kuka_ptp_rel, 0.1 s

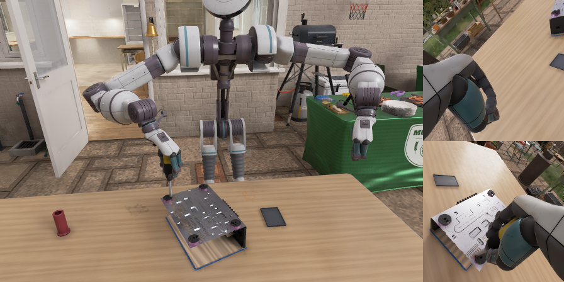R joints 29 65 -27 119 68 -63 -2, 550 -307 232, -4 -3 -100, 77 64 -5, 23, tips 20 34 153, 35 76 154, 8 80 154. L joints 60 81 -64 111 75 -44 8, 596 422 254, 0 0 -100, -91 42 0, 0, tips 24 -51 133, 28 -65 135, 9 -54 87. Torso joints 559. Base. Camera 1485 -258 782, -90 11 -42, 13 99 -1

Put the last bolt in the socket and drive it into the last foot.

R: GRIP(8.6)
